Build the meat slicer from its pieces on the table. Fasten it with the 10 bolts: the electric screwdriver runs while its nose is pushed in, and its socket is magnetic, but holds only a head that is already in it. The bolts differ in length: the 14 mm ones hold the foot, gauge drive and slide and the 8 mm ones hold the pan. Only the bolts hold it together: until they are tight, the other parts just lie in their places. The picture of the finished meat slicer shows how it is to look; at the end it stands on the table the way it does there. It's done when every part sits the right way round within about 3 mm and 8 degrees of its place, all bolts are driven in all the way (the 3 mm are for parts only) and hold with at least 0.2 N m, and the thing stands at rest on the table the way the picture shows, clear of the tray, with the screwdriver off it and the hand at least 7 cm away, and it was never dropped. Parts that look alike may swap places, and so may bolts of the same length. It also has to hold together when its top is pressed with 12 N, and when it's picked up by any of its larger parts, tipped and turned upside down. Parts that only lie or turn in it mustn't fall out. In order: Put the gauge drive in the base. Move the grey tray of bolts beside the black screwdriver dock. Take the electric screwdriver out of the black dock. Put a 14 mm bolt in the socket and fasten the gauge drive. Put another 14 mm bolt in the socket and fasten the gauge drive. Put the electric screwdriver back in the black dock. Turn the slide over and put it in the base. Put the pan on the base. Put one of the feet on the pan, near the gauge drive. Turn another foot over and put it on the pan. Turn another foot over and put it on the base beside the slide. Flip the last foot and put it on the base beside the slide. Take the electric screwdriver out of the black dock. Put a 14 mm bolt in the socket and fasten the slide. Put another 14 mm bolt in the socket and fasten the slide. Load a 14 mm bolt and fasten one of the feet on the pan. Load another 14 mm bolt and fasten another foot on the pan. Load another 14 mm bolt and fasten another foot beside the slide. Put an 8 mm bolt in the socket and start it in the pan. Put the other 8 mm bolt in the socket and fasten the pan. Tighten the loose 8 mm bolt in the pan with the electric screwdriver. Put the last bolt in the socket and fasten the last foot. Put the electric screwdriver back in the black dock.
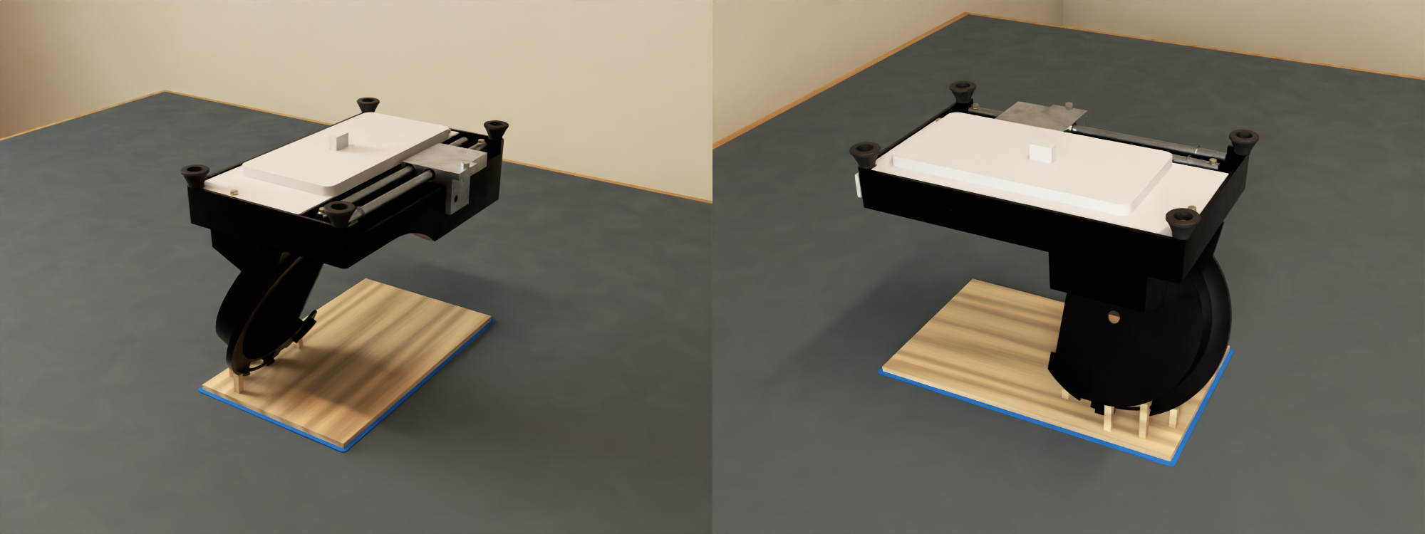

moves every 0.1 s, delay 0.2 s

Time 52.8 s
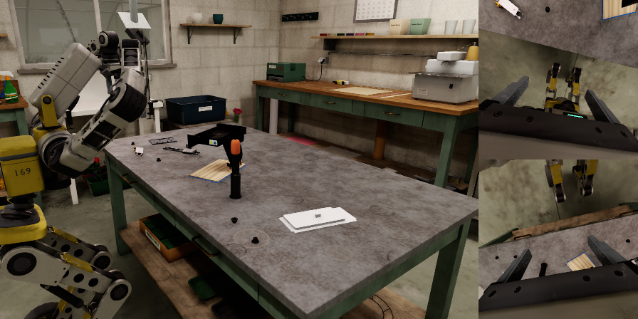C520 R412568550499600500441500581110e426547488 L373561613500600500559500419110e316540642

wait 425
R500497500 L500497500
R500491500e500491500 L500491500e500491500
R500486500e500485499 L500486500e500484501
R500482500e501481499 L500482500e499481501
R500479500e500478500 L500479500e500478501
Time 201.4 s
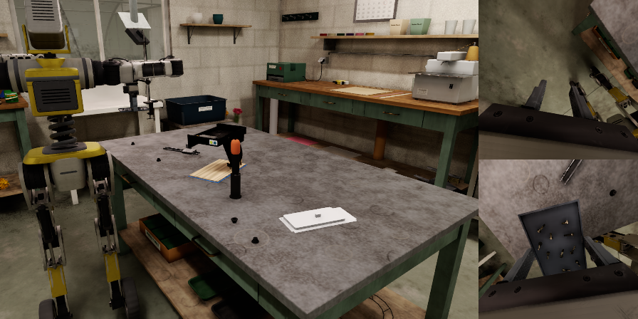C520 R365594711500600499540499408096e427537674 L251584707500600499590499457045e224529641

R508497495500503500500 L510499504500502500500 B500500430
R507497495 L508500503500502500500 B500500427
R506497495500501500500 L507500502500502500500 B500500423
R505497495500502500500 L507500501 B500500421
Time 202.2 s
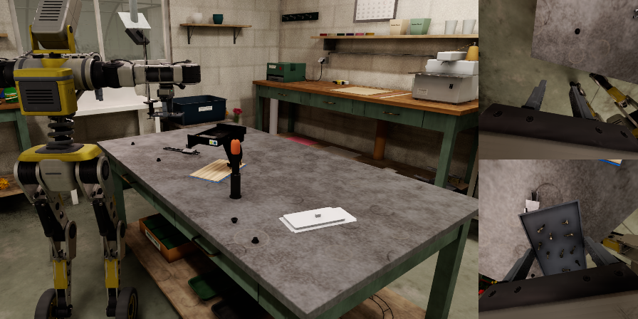C520 R417594675499600500490500400096e452538612 L315584728500600499558500418045e262529680

B500500419
L499500500 B500500421
R498497502 L497500501 B500500423
R498497503500499499500 L496500501500499500500 B500500425
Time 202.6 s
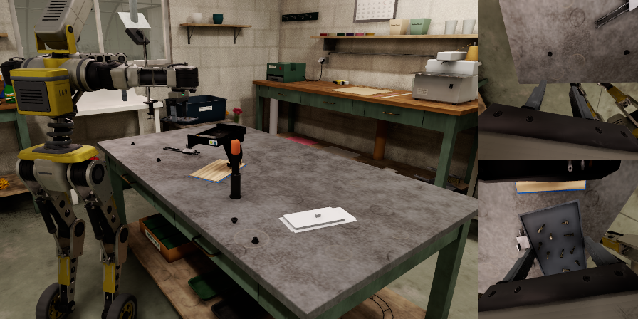C520 R434594648499600500465500406096e453539578 L350584725500600499534500406045e286529692

R498497504 L495499501 B500500428
R498497505500498500500 L494499502500498500500 B500500432
R498497507 L493500503 B500500437
R498496509500498500500 L491500505500498499500e491496504 B500500442
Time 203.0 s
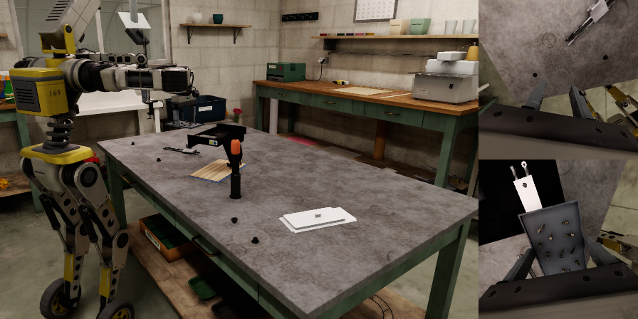C520 R444594622500600500445500417096e446538550 L379584716499600499512500401045e309529698

R498496510500498500500 L490500505500498499500 B500500448
R498497510500498500500 L490499506500497500500 B500500454
R498497511500498500500 L490500507500497500500 B500500460
R499497511500497500500 L489500507500498500500 B500500466
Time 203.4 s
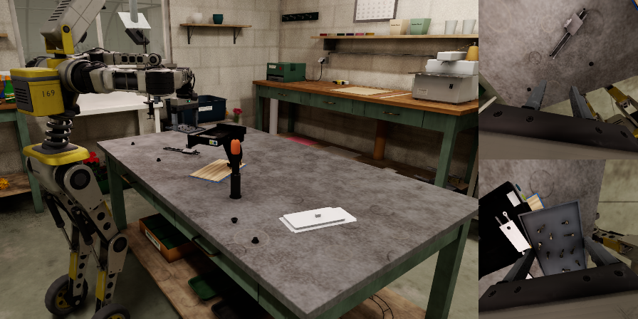C520 R447594603500600500433500426096e438538531 L397584706500600500497500400045e324528701

R499497512500497500500 L489500507500498500500 B500500472
R499497513500497500500 L489499508500497500500 B500500479
R500497514500497500500 L488499509500497500500 B500500487
R499496515500497499500 L487500510500496500500
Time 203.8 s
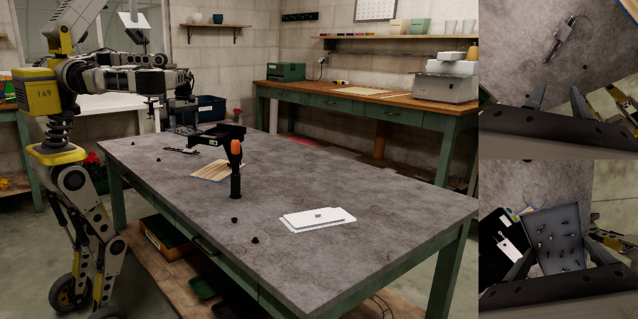C520 R447594594499600500428499431096e434537524 L404584700500600500490500400045e332528703

R499496514500497499500 L487500509500497500500
R499497511500497500500 L490500507500498500500
R500497506 L494499504
R500497502 L498500501500499500500
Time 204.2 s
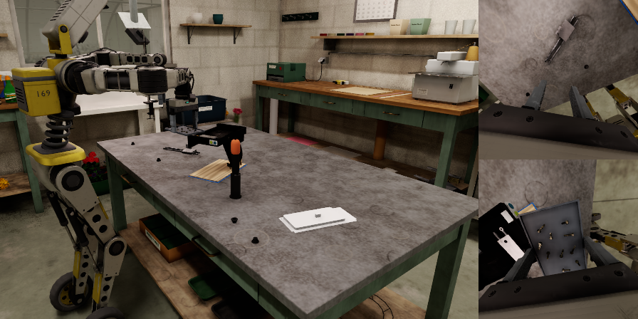C520 R447594598500600500430500429096e435536527 L401584702500600500493500400045e329528706

L499500500
hold
hold
hold
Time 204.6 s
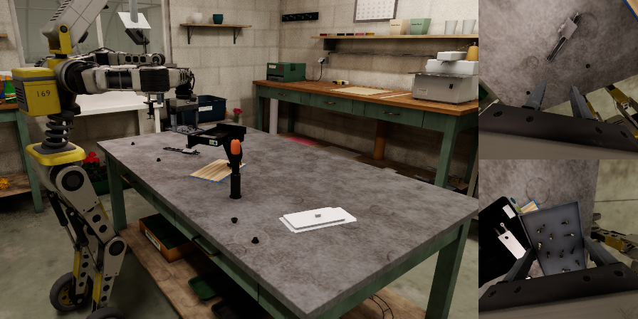C520 R447594599500600500431500428096e436536528 L400584703500600500495500400045e328528707

hold
hold
hold
hold
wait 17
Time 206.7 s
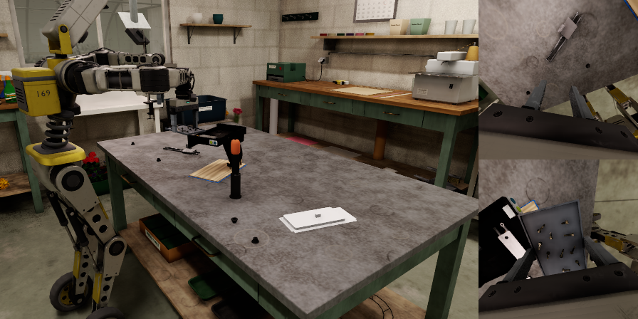C520 R447594599500600500431500428096e436536528 L400584703500600500495500400045e328528707

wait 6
R500497499
R501496497
R503495494
R504495491
R505497487
R507498484
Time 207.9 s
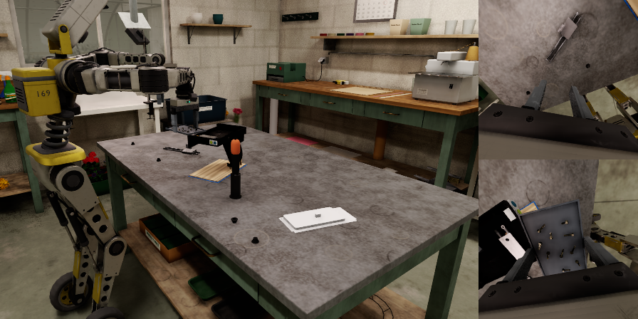C520 R448593597500600500431500428096e436536527 L400584703500600500495500400045e328528707

R508499481
R509501479
R509505478
R510508477
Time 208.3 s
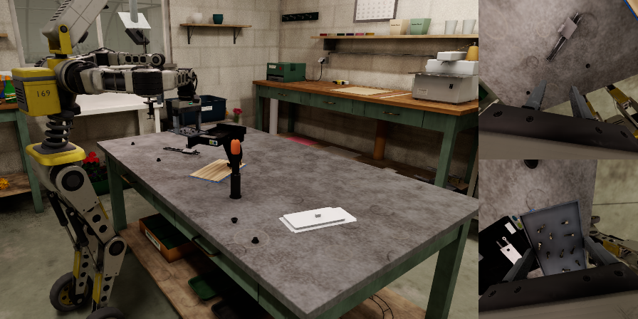C520 R451594590500600500431500428096e432537521 L400584703500600500495500400045e328528707

R510512476
R510514475
R510515476
R511516477
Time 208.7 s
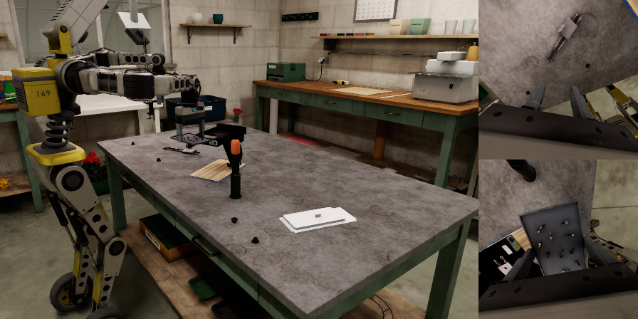C520 R456600580500600500431500428096e427539515 L400584703500600500495500400045e328528707

R511516478
R511516478
R510517478500499500500
R509518478
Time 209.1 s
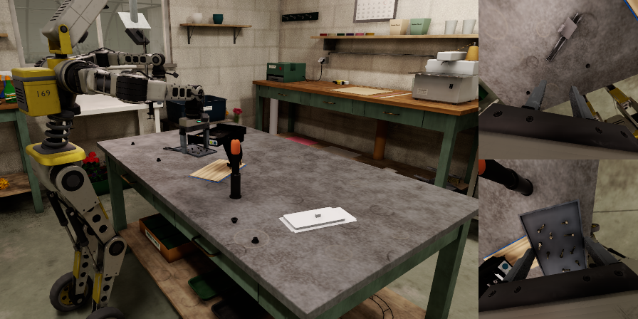C520 R461608569500600500431500428096e423540510 L400584703500600500495500400045e328528707

R509518478
R509517478
R509517479
R509518480
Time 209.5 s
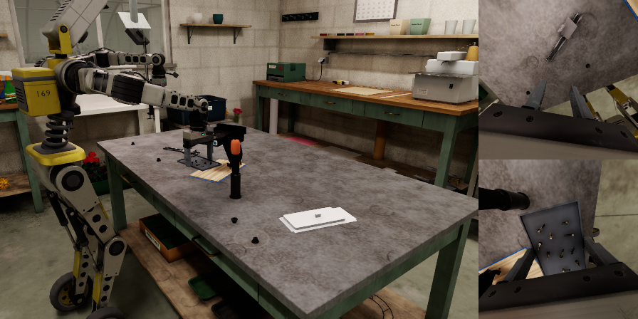C520 R465617559500600500431500427096e421540508 L400584703500600500495500400045e328528707

R510518480
R510518480
R510517480
R510516479
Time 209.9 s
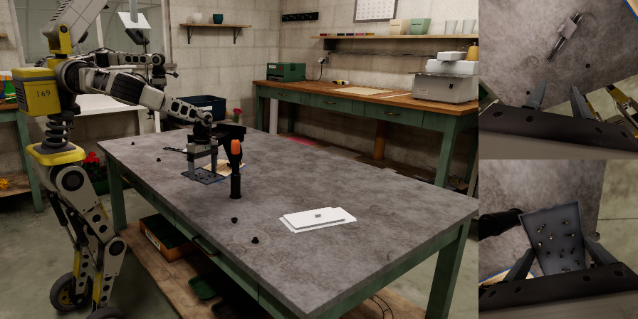C520 R470627550500600500431500427096e421540508 L400584703500600500495500400045e328528707

R510515479500500499500
R509514480
R507512483
R506509485
